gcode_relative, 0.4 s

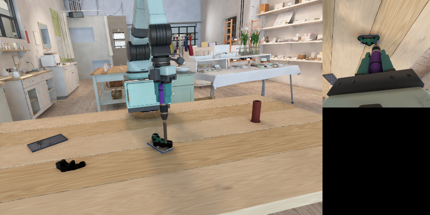R 466 7 210, 0 1 -100, 82 57 0, 30. Camera 1149 -133 392, -94 18 -29, 20 98 -6

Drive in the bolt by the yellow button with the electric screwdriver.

G91 G1 X0.1 Y0.4 Z-4.0 A0.0 B0.0 C0.0 S20.3
